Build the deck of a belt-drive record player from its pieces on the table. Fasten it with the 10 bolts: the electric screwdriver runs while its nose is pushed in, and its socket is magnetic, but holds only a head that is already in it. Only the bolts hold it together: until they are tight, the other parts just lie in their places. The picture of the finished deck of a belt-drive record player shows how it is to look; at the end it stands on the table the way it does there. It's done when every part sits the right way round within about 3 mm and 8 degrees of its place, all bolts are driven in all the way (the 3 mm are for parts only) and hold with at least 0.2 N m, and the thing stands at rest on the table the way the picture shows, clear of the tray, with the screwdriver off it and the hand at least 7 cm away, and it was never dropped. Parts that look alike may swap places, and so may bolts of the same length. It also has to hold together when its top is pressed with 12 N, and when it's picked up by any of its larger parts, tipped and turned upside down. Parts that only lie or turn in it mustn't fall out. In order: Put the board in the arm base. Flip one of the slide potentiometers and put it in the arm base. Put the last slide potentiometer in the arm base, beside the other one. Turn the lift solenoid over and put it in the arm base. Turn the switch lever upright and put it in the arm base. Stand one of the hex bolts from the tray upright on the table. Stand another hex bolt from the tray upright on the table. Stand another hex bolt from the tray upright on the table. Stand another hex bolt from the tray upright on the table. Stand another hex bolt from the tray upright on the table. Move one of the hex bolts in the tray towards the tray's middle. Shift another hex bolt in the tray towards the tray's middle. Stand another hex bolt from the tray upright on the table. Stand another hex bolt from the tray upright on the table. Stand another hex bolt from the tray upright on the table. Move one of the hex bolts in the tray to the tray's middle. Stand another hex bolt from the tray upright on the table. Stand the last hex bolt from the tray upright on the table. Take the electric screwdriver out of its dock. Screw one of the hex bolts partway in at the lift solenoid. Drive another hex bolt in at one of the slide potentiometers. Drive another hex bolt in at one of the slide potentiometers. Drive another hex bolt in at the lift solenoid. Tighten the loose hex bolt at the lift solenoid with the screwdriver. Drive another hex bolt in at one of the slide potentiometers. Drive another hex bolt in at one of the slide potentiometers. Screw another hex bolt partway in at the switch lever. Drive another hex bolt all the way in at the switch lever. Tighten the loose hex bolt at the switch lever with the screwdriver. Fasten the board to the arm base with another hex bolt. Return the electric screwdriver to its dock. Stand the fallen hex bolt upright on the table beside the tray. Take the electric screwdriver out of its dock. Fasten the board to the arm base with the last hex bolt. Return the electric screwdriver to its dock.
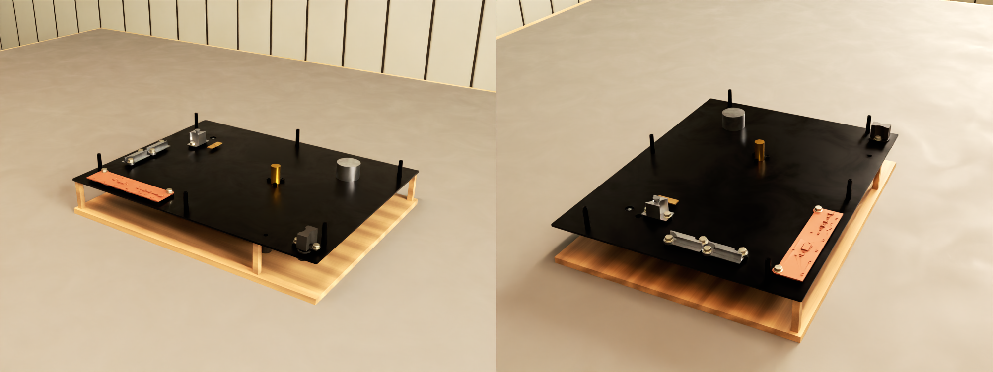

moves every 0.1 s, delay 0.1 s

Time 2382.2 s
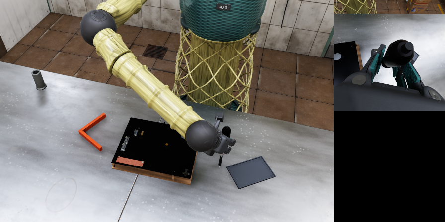C546 R552712418544576549574500433029e448637476

R501500500500494500500
R501500500500495500500
R501500500499496500500
hold
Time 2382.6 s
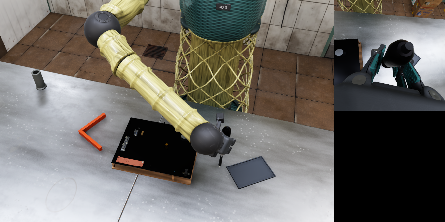C546 R552712418539576553580501440029e452637474

hold
hold
hold
R500500500
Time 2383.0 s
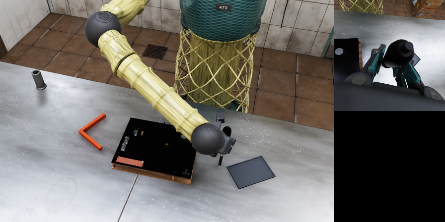C546 R552712418538576553581500441029e452637474

hold
hold
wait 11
R501500499
R501500499500497500500
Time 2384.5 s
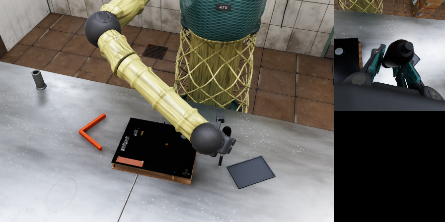C546 R552712418539576553581500441029e452637474

R500500500500495500500
R500500500500493500500
R500500500500492500500
R500500500500491500500
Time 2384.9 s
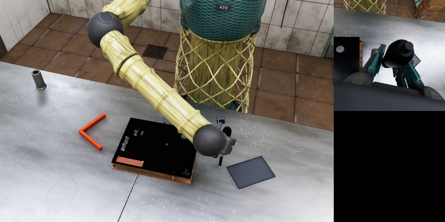C546 R552712418535576555584500446029e455637473

R500500500499491500500
R500500500499491500500
R500500500500490500500
R500500500500490500500
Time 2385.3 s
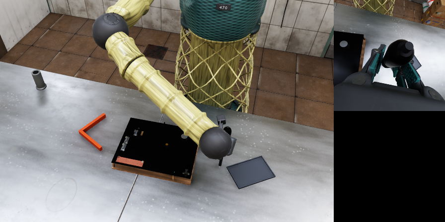C546 R552712418528576559591500458029e459637471

R500500501500491501500e510503496
R500500501500491500500
R500500500500490500500
R500500500500490500500
